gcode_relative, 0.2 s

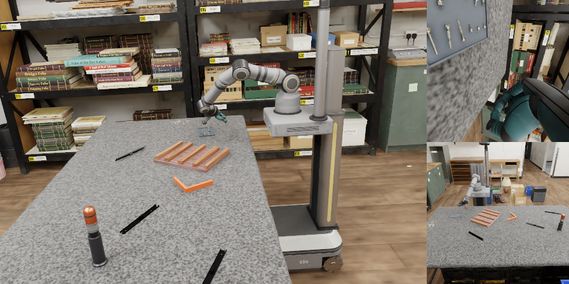R 378 -187 72, -75 0 -66, 0 -100 0, 0, tips 15 34 90, 16 44 91, 5 36 58. Base. Camera 472 1861 743, 0 -93 -36, -100 2 -6

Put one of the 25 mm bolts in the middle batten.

G4 P0
